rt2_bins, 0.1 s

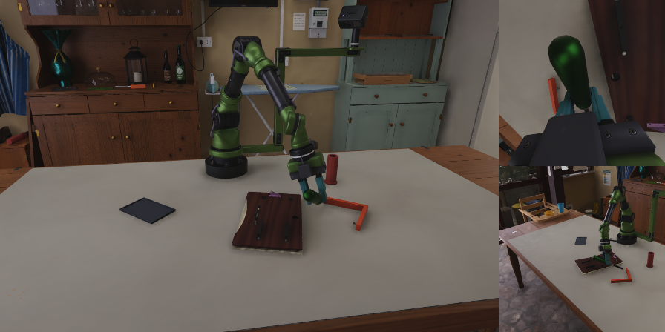R 442 219 80, 18 29 -94, -38 -86 -34, 33. Camera 1257 -93 507, -92 14 -36, 15 99 0

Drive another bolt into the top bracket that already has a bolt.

0 126 126 134 128 129 136 255
